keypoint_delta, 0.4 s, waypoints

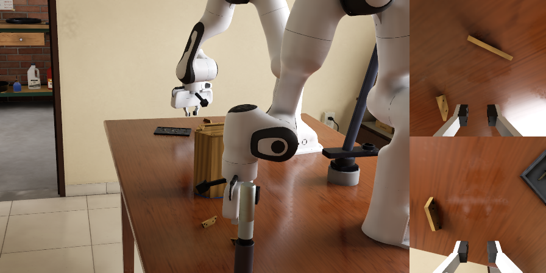R -40 578 2248, 0 100 0, -81 0 -59, 26. L 100 578 1217, 0 100 0, 26 0 97, 26. Camera 626, 1 29 96, 100 -3 0

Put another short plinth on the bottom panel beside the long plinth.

R525488504500500500501500499 L500500500
